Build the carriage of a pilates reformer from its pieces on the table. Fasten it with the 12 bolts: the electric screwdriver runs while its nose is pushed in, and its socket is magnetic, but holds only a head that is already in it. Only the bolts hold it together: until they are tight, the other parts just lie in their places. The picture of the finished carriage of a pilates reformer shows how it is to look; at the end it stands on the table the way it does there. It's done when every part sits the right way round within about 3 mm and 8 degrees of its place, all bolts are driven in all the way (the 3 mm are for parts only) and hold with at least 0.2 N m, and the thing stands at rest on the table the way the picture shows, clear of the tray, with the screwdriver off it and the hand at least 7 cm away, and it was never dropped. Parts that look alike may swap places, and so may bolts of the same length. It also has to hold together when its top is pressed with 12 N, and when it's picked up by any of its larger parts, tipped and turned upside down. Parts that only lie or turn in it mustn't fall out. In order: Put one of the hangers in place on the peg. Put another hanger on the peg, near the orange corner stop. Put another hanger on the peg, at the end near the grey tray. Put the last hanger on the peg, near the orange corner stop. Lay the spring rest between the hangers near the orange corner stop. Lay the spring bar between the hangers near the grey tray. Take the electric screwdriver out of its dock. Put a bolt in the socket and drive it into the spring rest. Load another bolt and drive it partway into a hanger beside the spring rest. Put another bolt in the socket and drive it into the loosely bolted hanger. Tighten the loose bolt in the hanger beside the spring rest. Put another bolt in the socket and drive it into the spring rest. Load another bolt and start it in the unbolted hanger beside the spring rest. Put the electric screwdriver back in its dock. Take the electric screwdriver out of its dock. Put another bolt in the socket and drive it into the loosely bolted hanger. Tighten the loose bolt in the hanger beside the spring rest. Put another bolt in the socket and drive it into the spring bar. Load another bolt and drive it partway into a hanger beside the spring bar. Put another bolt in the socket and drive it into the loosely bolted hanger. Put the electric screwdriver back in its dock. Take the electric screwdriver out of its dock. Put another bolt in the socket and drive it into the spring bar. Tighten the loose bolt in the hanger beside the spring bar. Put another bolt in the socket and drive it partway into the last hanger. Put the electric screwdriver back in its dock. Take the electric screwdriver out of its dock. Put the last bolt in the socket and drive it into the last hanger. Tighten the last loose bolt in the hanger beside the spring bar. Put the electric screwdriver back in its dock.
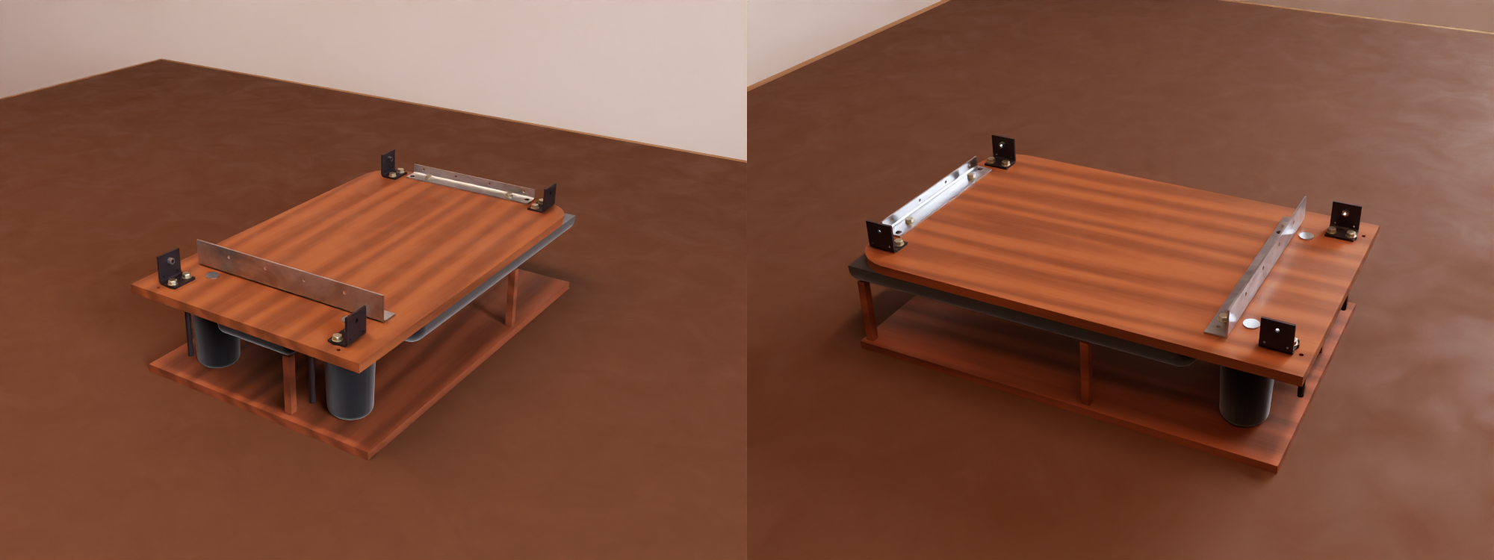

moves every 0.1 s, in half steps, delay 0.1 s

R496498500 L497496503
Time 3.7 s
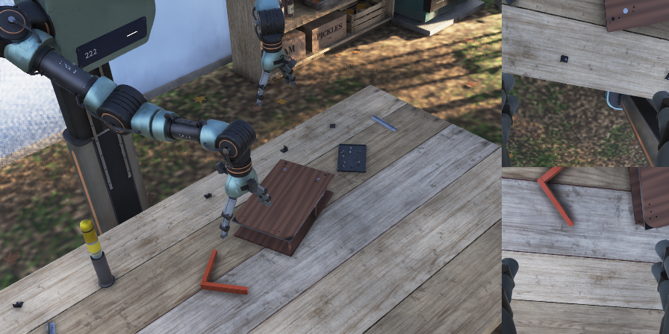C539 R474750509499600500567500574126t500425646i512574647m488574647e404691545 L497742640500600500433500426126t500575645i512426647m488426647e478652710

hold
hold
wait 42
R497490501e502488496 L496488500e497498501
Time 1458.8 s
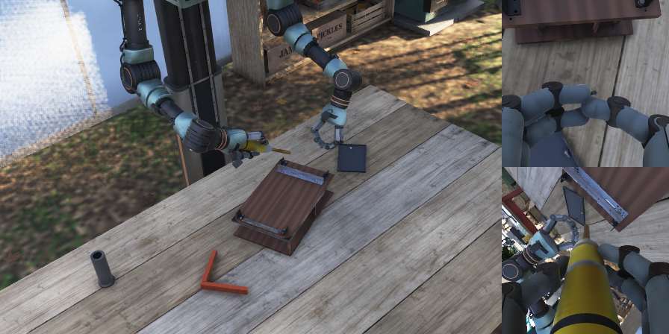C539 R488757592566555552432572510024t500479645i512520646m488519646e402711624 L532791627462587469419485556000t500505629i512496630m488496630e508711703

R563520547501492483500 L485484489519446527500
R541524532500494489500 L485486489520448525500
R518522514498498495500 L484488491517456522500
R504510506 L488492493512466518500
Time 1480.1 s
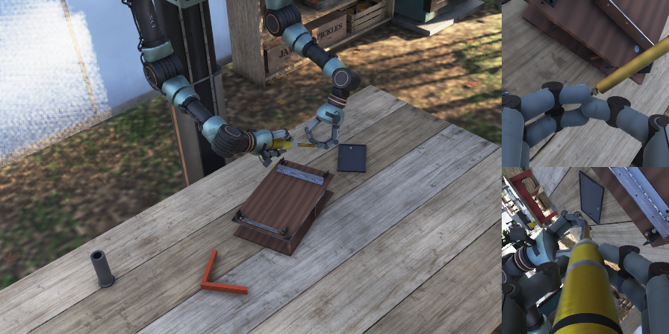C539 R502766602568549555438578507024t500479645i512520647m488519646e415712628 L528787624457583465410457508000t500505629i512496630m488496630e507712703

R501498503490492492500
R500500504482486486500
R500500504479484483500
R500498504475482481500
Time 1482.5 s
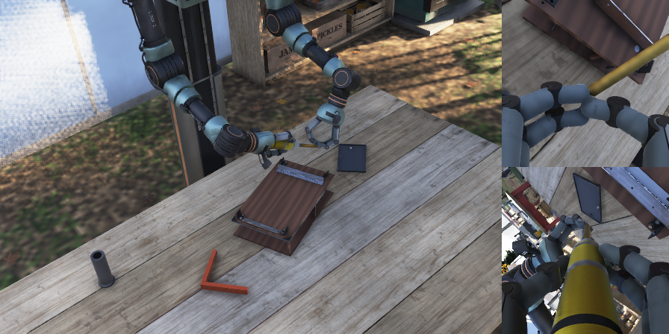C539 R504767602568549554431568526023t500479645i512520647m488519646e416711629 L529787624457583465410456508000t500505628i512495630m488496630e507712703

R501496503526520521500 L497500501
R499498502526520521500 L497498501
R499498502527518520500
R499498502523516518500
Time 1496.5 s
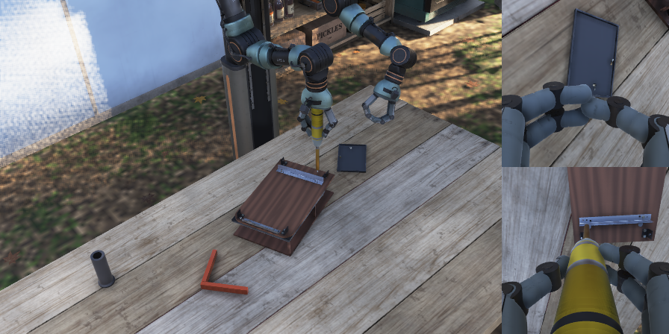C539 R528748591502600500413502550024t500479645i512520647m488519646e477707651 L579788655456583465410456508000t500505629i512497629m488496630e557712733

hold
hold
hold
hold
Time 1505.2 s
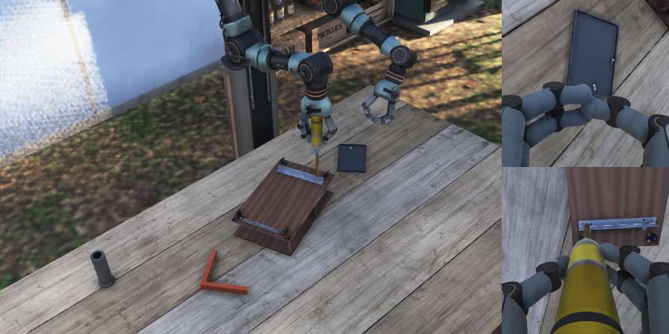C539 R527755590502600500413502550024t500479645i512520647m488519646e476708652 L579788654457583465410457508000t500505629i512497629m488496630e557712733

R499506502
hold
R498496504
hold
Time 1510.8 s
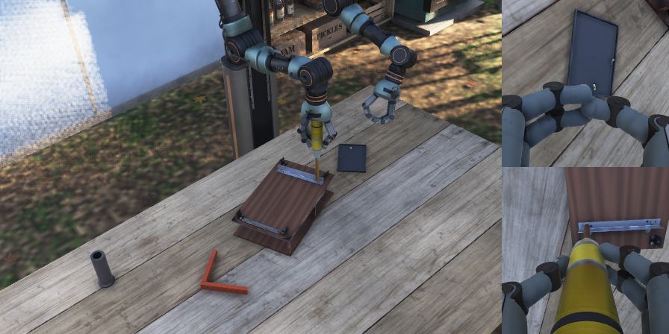C539 R527758590502600500413502550024t500479645i512520647m488519646e475708652 L579788654457583465410457508000t500505629i512497629m488496630e557712733

hold
hold
hold
hold
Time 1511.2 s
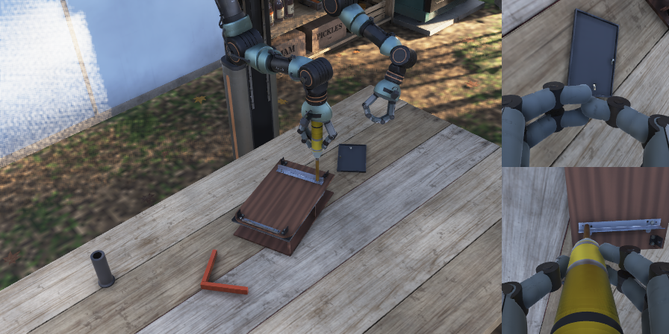C539 R527758590502600500413502550024t500479645i512520647m488519646e475708652 L579788654457583465410457508000t500505629i512497629m488496630e557712733

hold
hold
hold
hold
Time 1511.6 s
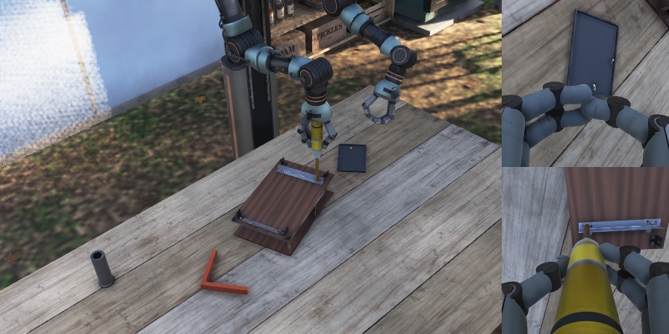C539 R527758590502600500413502550024t500479645i512520647m488519646e475708652 L579788654457583465410457508000t500505629i512497629m488496630e557712733

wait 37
R497498501
R497502501
R499504502
hold
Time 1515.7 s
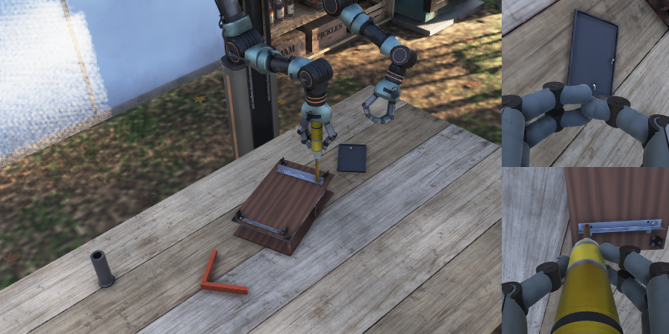C539 R527759590502600500413502550024t500479645i512520647m488519646e475708652 L579788654457583465410457508000t500505629i512497629m488496630e557712733

R498498504
hold
hold
hold
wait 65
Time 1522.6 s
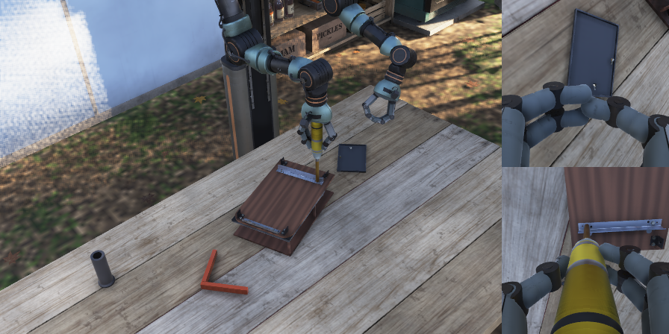C539 R527759590502600500413502550024t500479645i512520646m488519646e475708652 L579788654457583465410457508000t500505629i512497629m488496630e557712733

hold
R499500502
R499504502
R497508501
R497508501
hold
R499506502501500503500
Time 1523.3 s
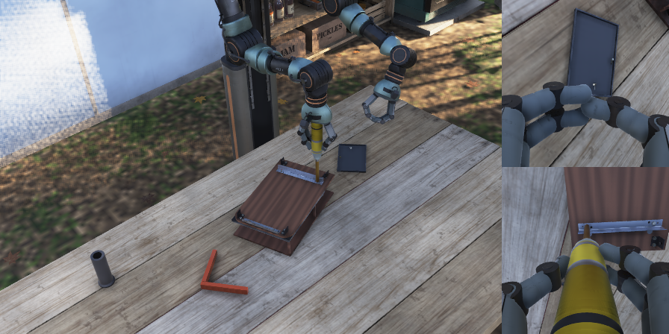C539 R527760590502600499413502550023t500479645i512520646m488519646e475708652 L579788655457583465410457508000t500505629i512497629m488496630e557712733

hold
R497508501t500517493i500487496m500488496
R497510501t500503499i500498499m500498499
R497512503t500499500i500501500m500501500
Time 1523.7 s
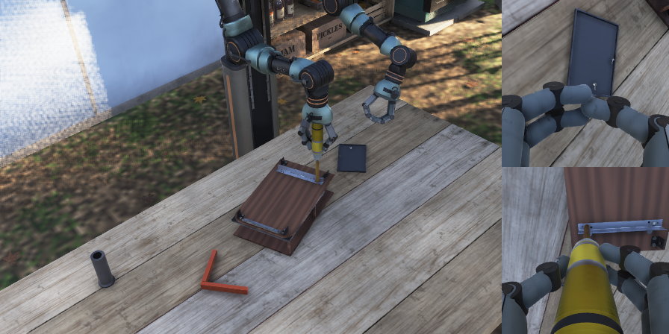C539 R527760590501600500413501550024t500479645i512521646m488520646e476708651 L579788654457583465410456508000t500505629i512497629m488496630e557712733

R497512503
R496514500t500501500i500499500m500499500
R496516500m500500501
R496516500t500505498i500496499m500497499
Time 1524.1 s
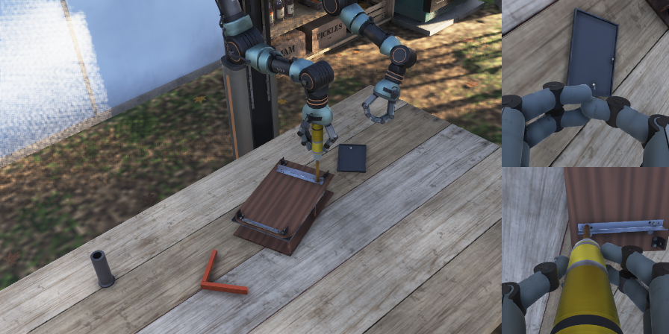C539 R527761590501600500413501550027t500477645i512522646m488521646e476708651 L579788655457583465410457508000t500505629i512497629m488496630e558711733

R496518500t500508498i500494499m500495499
R496520500t500507498i500495499
hold
Rt500511497i500491498m500492498
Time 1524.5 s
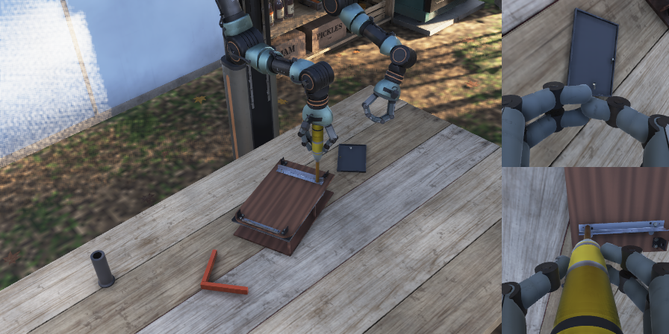C539 R527761589501600500413501550026t500479645i512522646m488521646e476707651 L579788655457583465410457508000t500505629i512497629m488496630e558711733

Rt500520492i500484495m500485495
Rt500526487i500479492m500480492
Rm500480492
Rt500526487i500479492m500479492
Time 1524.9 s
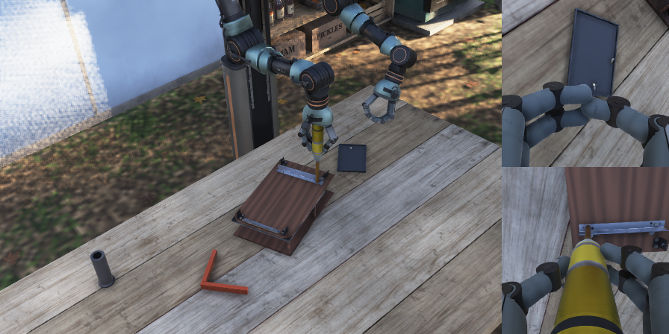C539 R527761589501600500413501550024t500480645i512521646m488520646e476707651 L579788655457583465410457508000t500505629i512497629m488496630e558711733

R492518503t500526488
hold
hold
hold
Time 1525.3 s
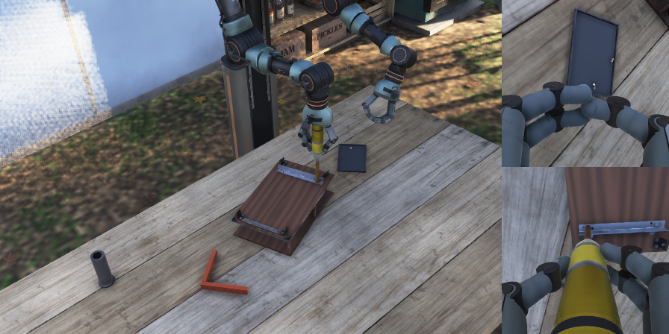C539 R527762589502600500413502550024t500480645i512521646m488520646e476708651 L579788655457583465410457508000t500505629i512497629m488496630e558711733

hold
hold
hold
R495518502
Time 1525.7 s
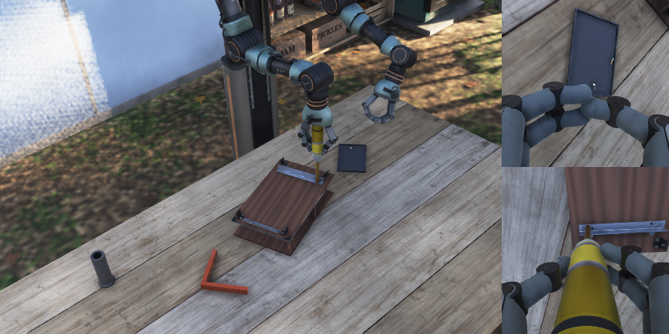C539 R527762589502600500413502550024t500480645i512521646m488520646e476708651 L579788655457583465410457508000t500505629i512497629m488496630e558711733

hold
hold
hold
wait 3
R494520504
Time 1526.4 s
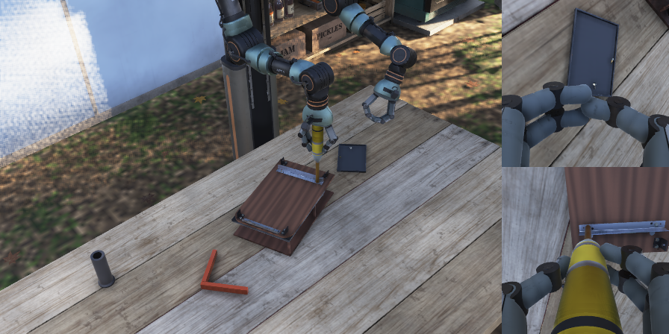C539 R527762589501600500413501550024t500480645i512521646m488520646e476708651 L579787655457583465410457508000t500505629i512497629m488496630e558711733

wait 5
R493514501
R493510501
R495506502
R494502504
R494496504
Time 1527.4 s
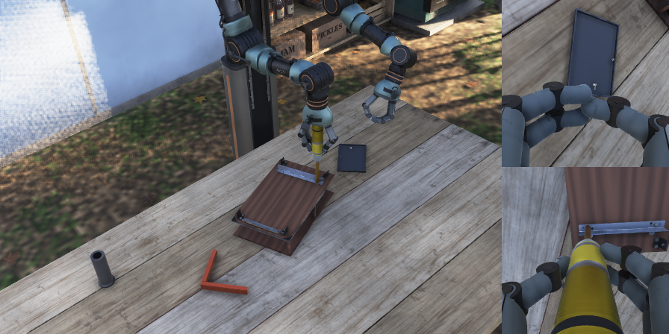C539 R527761589501600500413501550024t500480645i512521646m488520646e476708651 L579788654457583465410456508000t500505629i512497629m488496630e558712733

R495496502
hold
hold
hold
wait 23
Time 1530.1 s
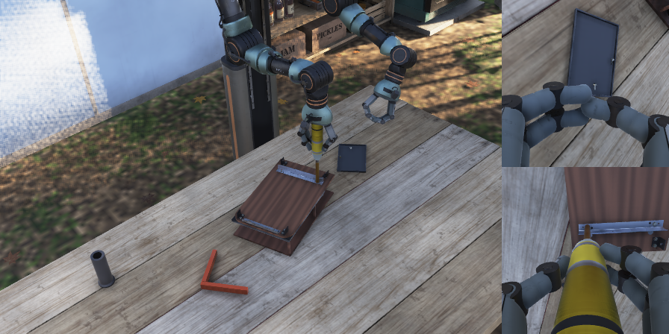C539 R527761590502600500413502550024t500480645i512521646m488520646e476708651 L579788654457583465410456508000t500505629i512497629m488496630e557712733

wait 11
R497498503
R497492503
R497486503
R497480501
R499476502
R500466504
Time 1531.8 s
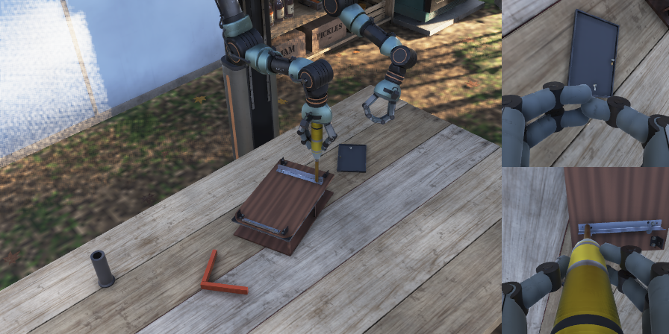C539 R527758590501600500413501550024t500480645i512521646m488520646e476708651 L579788654457583465410456508000t500505629i512497629m488496630e557712733

R498454504
R491448511
R479454526
R460470549
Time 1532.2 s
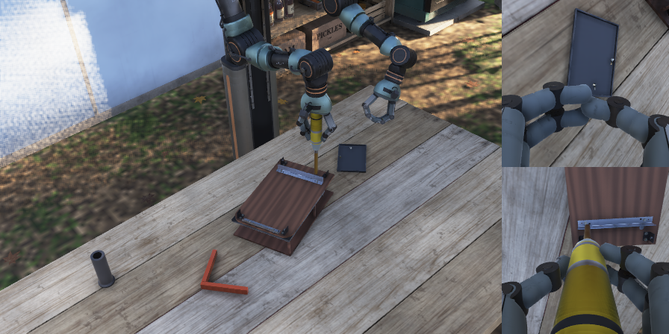C539 R526749591501600500413501550024t500480645i512521646m488520646e475708653 L579788654456583465410456508000t500505629i512497629m488496630e557712733

R444486568
R439496574
R440502577
R444510572
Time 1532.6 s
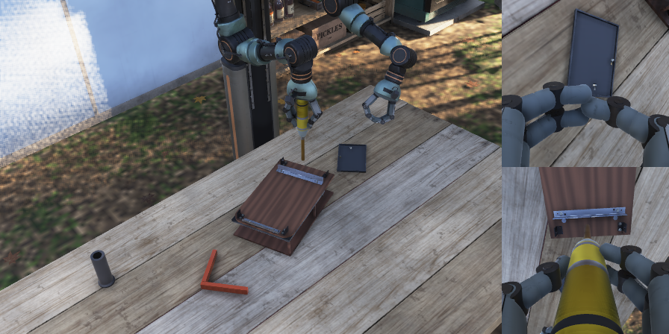C539 R514747606501600500413501550024t500480645i512521646m488520646e465712668 L578788654457583465410456508000t500505629i512497629m488496630e557712733

R451516562
R465516542
R479512524502500501500
R489506511
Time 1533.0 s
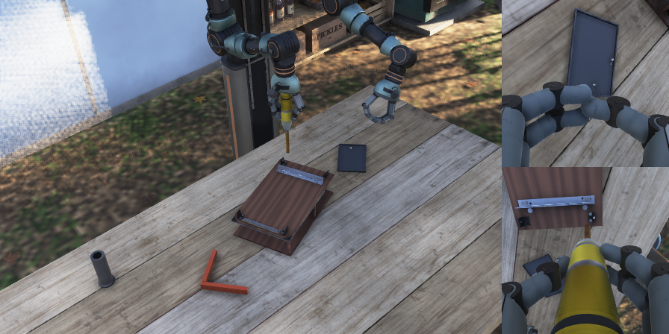C539 R505751617501600500413501550024t500480645i512521646m488520646e458713679 L579788655457583465410456508000t500505629i512497629m488496630e558712733

hold
R499496502
hold
hold
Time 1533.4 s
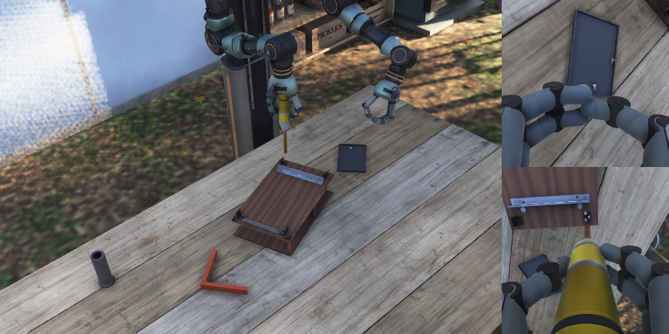C539 R504751618501600501413500550024t500480645i512521646m488520646e458713679 L579788654457583465410457508000t500505629i512497629m488496630e558712733

hold
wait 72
R497498501
R497506497
R497516492
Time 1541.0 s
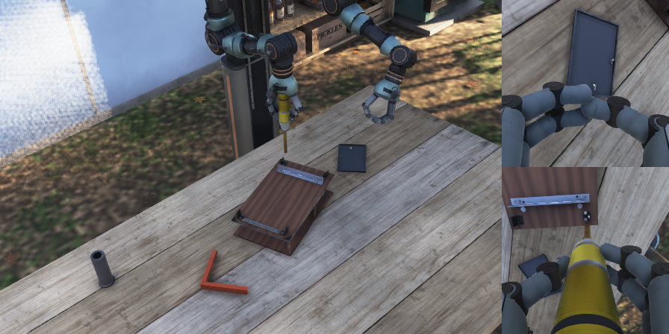C539 R504752617501600500413501550024t500480645i512521646m488520646e457713679 L579788654457583465410457508000t500505629i512497629m488496630e558712733

R497522492
R498520495
R498516499
R500512500
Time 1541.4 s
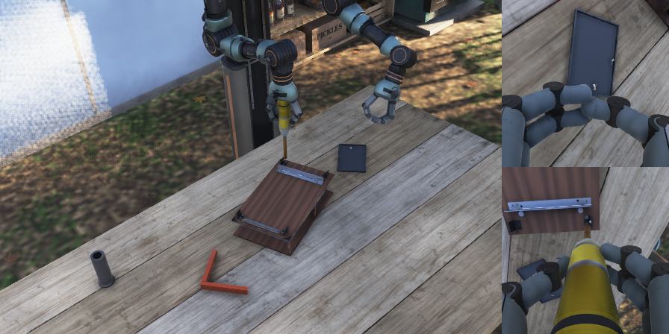C539 R504757616501600501413500550024t500480645i512521646m488520646e455713677 L579788654457583465410457508000t500505629i512497629m488496630e558712733

R499506502
hold
hold
hold
hold
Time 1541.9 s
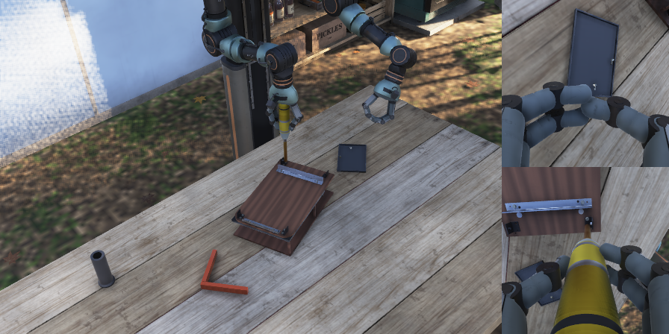C539 R504758616501600501413500550024t500480645i512521646m488520646e455713678 L579788654457583465410457508000t500505629i512497629m488496630e557712733

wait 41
R499498502
R499500502
R498500504
R498500504
R499500502
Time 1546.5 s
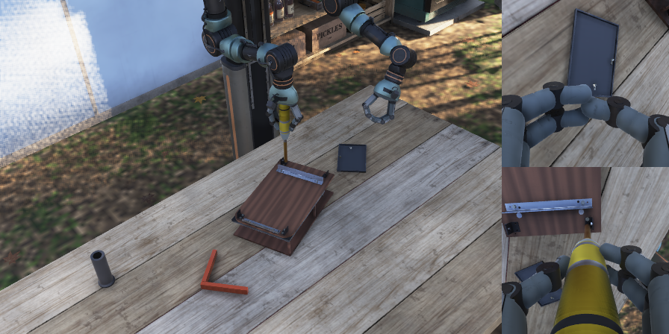C539 R504759616501600501413500550024t500480645i512521646m488520646e455713678 L579788654457583465410457508000t500505629i512497629m488496630e557712733

R499500502
hold
hold
hold
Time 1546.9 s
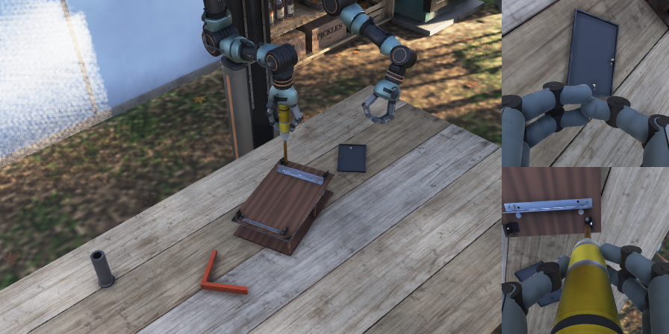C539 R504759616501600500413500550024t500480645i512521646m488520646e455713678 L579788654457583465410457508000t500505629i512497629m488496630e558712733

hold
hold
hold
hold
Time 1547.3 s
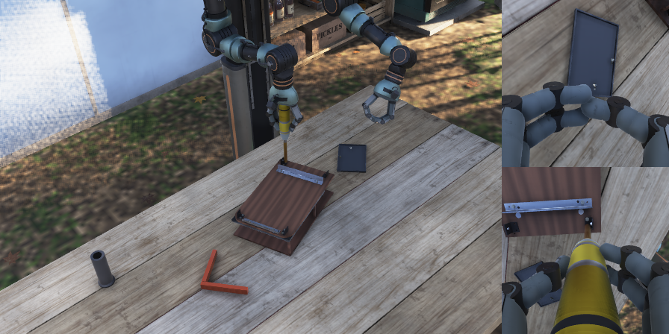C539 R504759616501600500413500550024t500480645i512521646m488520646e455713678 L579788654457583465410457508000t500505629i512497629m488496630e558712733

hold
hold
hold
hold
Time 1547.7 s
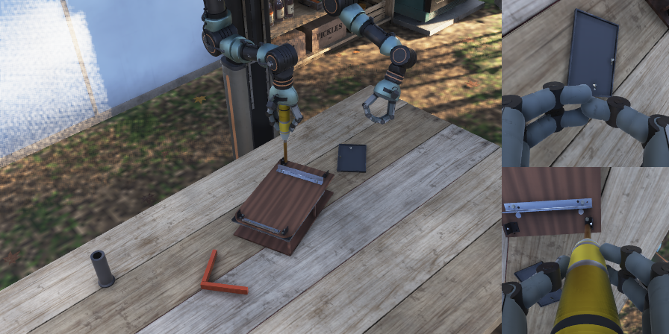C539 R504759616501600500413500550024t500480645i512521646m488520646e455713678 L579788654457583465410457508000t500505629i512497629m488496630e558712733

hold
hold
hold
hold
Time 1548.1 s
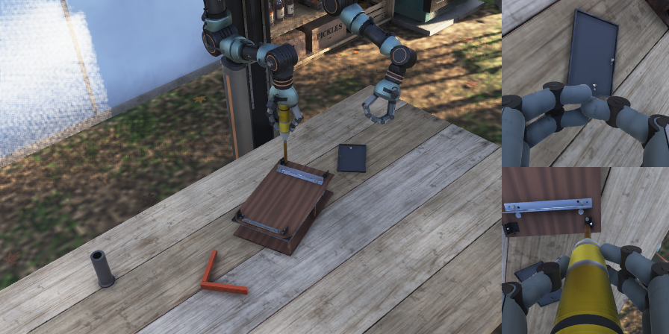C539 R504759616501600500413500550024t500480645i512521646m488520646e455713678 L579788654457583465410457508000t500505629i512497629m488496630e558712733

hold
hold
hold
hold
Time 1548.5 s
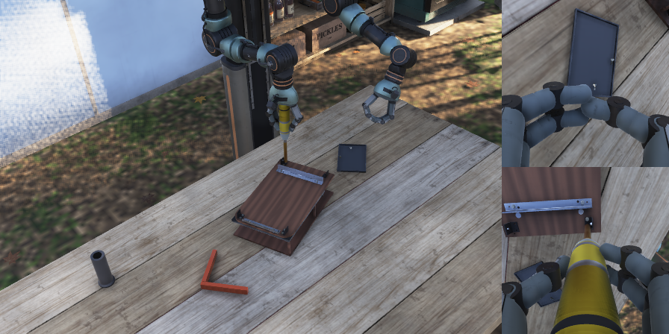C539 R504759616501600500413500550024t500480645i512521646m488520646e455713678 L579788654457583465410457508000t500505629i512497629m488496630e558712733

hold
hold
hold
hold
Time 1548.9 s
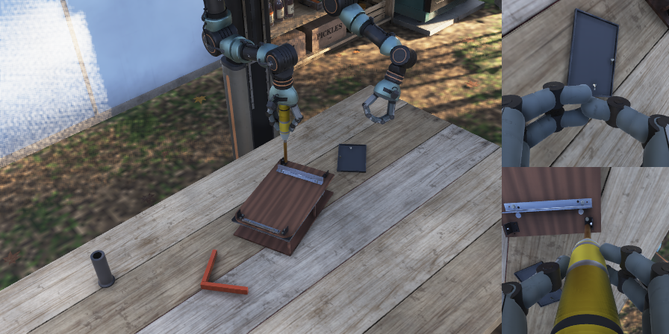C539 R504759616501600500413500550024t500480645i512521646m488520646e455713678 L579788654457583465410457508000t500505629i512497629m488496630e558712733

hold
hold
hold
hold
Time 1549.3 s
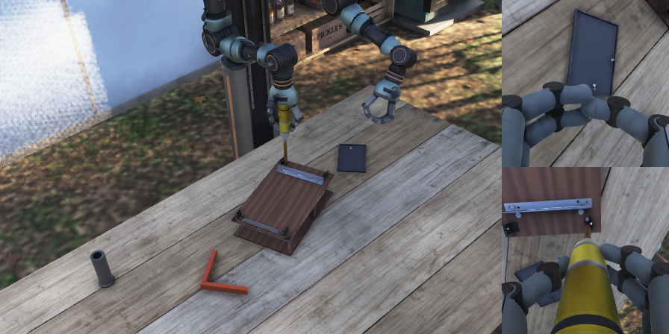C539 R504759616501600500413500550024t500480645i512521646m488520646e455713678 L579788654457583465410457508000t500505629i512497629m488496630e558712733

hold
hold
hold
hold
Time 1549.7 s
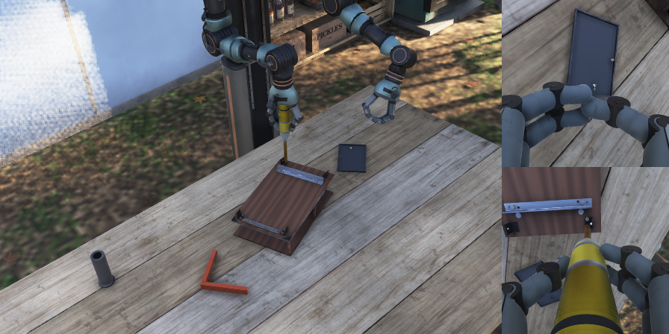C539 R504759616501600500413500550024t500480645i512521646m488520646e455713678 L579788654457583465410457508000t500505629i512497629m488496630e558712733

hold
hold
hold
hold
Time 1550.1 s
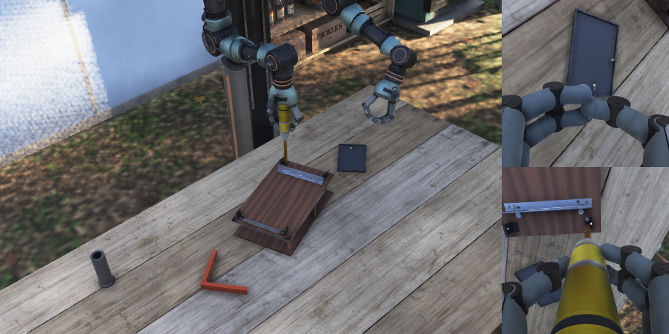C539 R504759616501600500413500550024t500480645i512521646m488520646e455713678 L579788654457583465410457508000t500505629i512497629m488496630e558712733

hold
hold
hold
hold
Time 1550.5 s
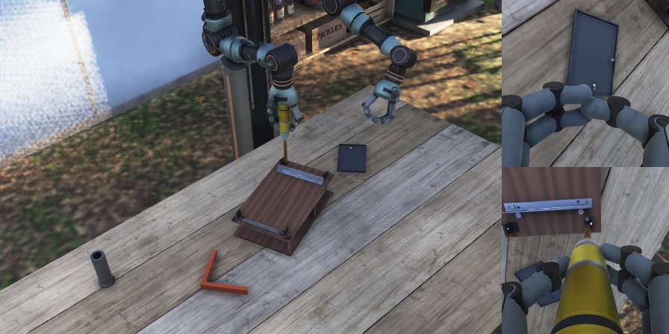C539 R504759616501600500413500550024t500480645i512521646m488520646e455713678 L579788654457583465410457508000t500505629i512497629m488496630e558712733

hold
hold
hold
hold
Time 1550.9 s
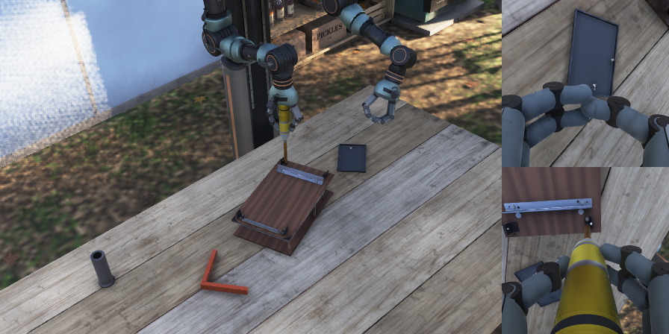C539 R504759616501600500413500550024t500480645i512521646m488520646e455713678 L579788654457583465410457508000t500505629i512497629m488496630e558712733

hold
hold
hold
hold
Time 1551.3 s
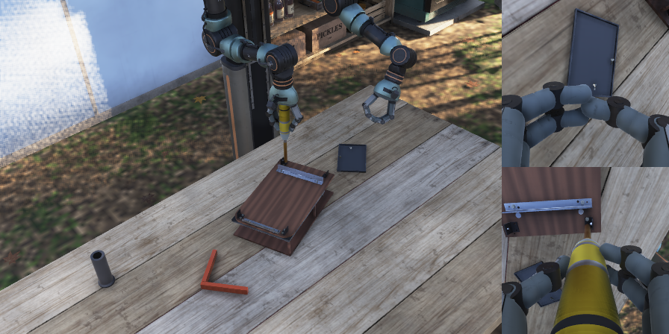C539 R504759616501600500413500550024t500480645i512521646m488520646e455713678 L579788654457583465410457508000t500505629i512497629m488496630e558712733

hold
hold
hold
hold
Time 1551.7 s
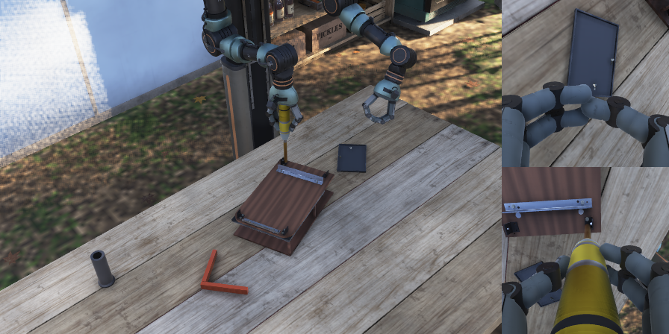C539 R504759616501600500413500550024t500480645i512521646m488520646e455713678 L579788654457583465410457508000t500505629i512497629m488496630e558712733

hold
hold
hold
hold
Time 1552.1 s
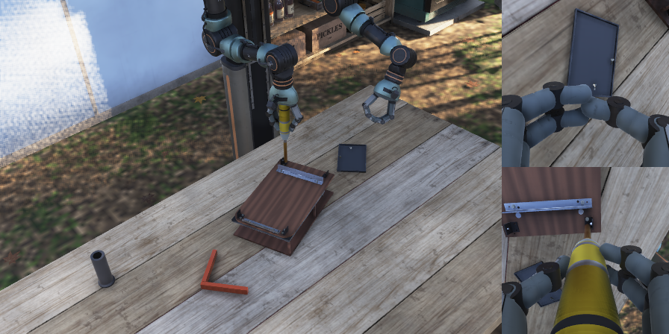C539 R504759616501600500413500550024t500480645i512521646m488520646e455713678 L579788654457583465410457508000t500505629i512497629m488496630e558712733

hold
hold
hold
hold
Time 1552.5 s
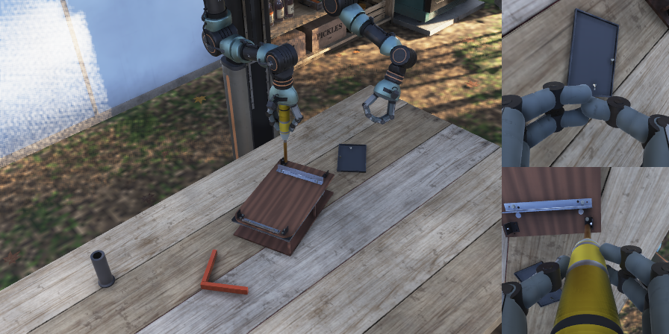C539 R504759616501600500413500550024t500480645i512521646m488520646e455713678 L579788654457583465410457508000t500505629i512497629m488496630e558712733

hold
hold
R497500501
R497502501
